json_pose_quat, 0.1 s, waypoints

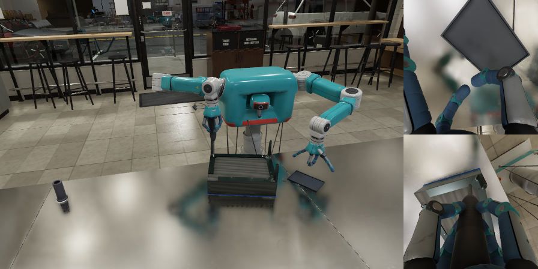R 352 -332 244, 0 3 -100, -25 97 3, 25, tips 0 -19 122, 18 0 122, 0 19 122, -19 0 122. L 496 133 72, 0 0 -100, 59 -80 0, 7, tips 0 10 112, 96 0 108, 0 -11 111, -96 0 109. Base. Camera 1484 -544 793, -89 12 -45, 15 99 -3
{"right": {"position": [0.352, -0.332, 0.244], "rotation": [0.004, -0.127, 0.992, 0.014], "gripper": 0.025, "thumb": [0.000, -0.019, 0.122], "index": [0.018, 0.000, 0.122], "middle": [0.000, 0.019, 0.122], "ring": [-0.019, 0.000, 0.122]}, "left": {"position": [0.496, 0.133, 0.072], "rotation": [0.002, 0.950, 0.312, -0.001], "gripper": 0.007, "thumb": [0.000, 0.010, 0.112], "index": [0.096, 0.000, 0.108], "middle": [0.000, -0.011, 0.111], "ring": [-0.096, 0.000, 0.109]}, "base": [0.000, 0.000, 0.000]}

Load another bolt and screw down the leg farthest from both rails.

{"right": {"position": [0.352, -0.330, 0.242], "gripper": 0.011, "thumb": [0.000, 0.006, 0.107], "index": [-0.016, -0.003, 0.096], "middle": [0.000, -0.015, 0.096], "ring": [0.016, -0.003, 0.096]}, "left": {"rotation": [0.004, 0.952, 0.306, 0.000], "gripper": 0.008, "ring": [-0.096, 0.000, 0.108]}}
